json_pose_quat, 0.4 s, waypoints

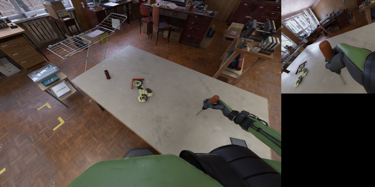R 408 -483 934, 42 81 -42, 86 -50 -10, 2, tips 15 46 122, 24 64 124, 6 62 123, -11 45 58. Base. Head -5 54. Camera 123 -7 1503, 59 -5 -81, -9 -100 0
{"arm": {"position": [0.408, -0.483, 0.934], "rotation": [0.306, -0.742, -0.398, -0.445], "gripper": 0.002, "thumb": [0.015, 0.046, 0.122], "index": [0.024, 0.064, 0.124], "middle": [0.006, 0.062, 0.123], "ring": [-0.011, 0.045, 0.058]}, "base": [0.000, 0.000, 0.000], "head": [-0.086, 0.941]}

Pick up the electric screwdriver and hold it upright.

{"arm": {"position": [0.412, -0.480, 0.971], "rotation": [0.335, -0.723, -0.441, -0.414], "gripper": 0.000, "thumb": [0.014, 0.065, 0.113], "index": [0.023, 0.060, 0.123], "middle": [0.006, 0.053, 0.119], "ring": [-0.010, 0.043, 0.058]}, "base": [0.000, 0.000, 0.001]}
